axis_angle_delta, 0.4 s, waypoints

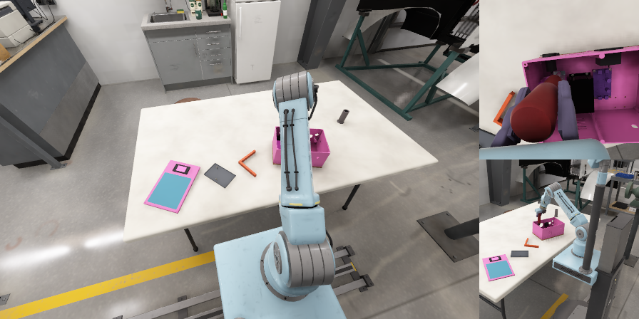R 679 -289 959, 37 -10 -92, -26 -97 0, 34. Base. Camera 14 166 1567, 61 -16 -78, -25 -97 0

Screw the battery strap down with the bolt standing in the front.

position: 0.0 0.1 -0.4; rotation: -0.97 0.24 0.06 0.3; gripper: 2.5
base: 0.0 0.0 0.0
